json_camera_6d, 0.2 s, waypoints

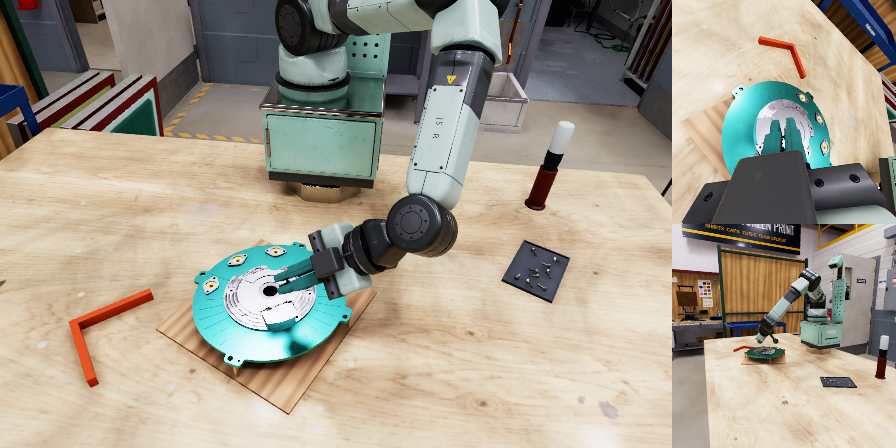R -73 87 638, -81 37 45, -32 -93 19, 8. Camera 600, 3 -78 -62
{"arm": {"position": [-0.073, 0.087, 0.638], "rotation": [-0.486, -0.011, -0.874, -0.318, -0.929, 0.189], "gripper": 0.008}}

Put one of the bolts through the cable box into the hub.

{"arm": {"position": [-0.071, 0.086, 0.638], "rotation": [-0.428, 0.200, -0.882, -0.448, -0.894, 0.015], "gripper": 0.000}}
